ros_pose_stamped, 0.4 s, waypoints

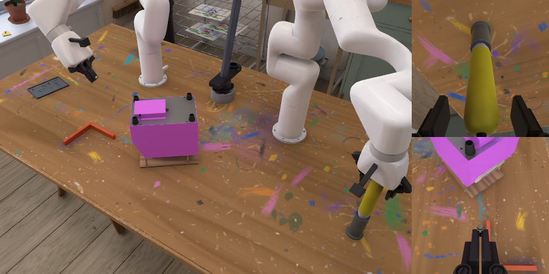R 427 -278 239, 0 71 -71, 100 0 0, 2. L 369 670 219, -25 8 -96, -31 -95 0, 66. Camera 1132 648 928, -63 -41 -66, -55 84 1
right_pose: {position: {x: 0.4271, y: -0.2776, z: 0.2385}, orientation: {x: -0.654, y: -0.653, z: -0.268, w: 0.272}}
right_gripper: {position: 0.0019}
left_pose: {position: {x: 0.3695, y: 0.6701, z: 0.2186}, orientation: {x: -0.978, y: 0.158, z: 0.133, w: 0.021}}
left_gripper: {position: 0.0658}

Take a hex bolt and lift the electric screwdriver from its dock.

right_pose: {position: {x: 0.4272, y: -0.2779, z: 0.2388}, orientation: {x: -0.654, y: -0.653, z: -0.268, w: 0.272}}
right_gripper: {position: 0.0003}
left_pose: {position: {x: 0.3689, y: 0.6693, z: 0.2107}, orientation: {x: -0.978, y: 0.158, z: 0.131, w: 0.023}}
